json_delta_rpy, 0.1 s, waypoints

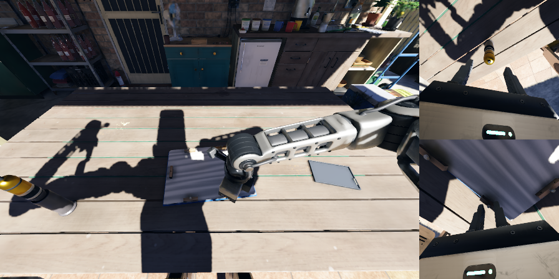R 301 -65 44, 0 0 -100, 88 -47 0, 21. L 257 461 241, -1 0 -100, -69 -72 0, 68. Base. Head 1 47. Camera 120 1 482, 68 1 -73, 2 -100 0

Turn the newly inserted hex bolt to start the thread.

{"right": {"position": {"x": -0.1, "y": -0.2, "z": 0.0}, "rotation": {"roll": 0.0, "pitch": 0.2, "yaw": 26.2}}, "left": {"position": {"x": 0.5, "y": -1.0, "z": 0.2}, "rotation": {"roll": -0.1, "pitch": -0.1, "yaw": -0.2}}, "base": {"forward": -0.3, "left": 0.0, "turn_left": 0.0}, "head": {"pan": -0.1, "tilt": -1.0}}
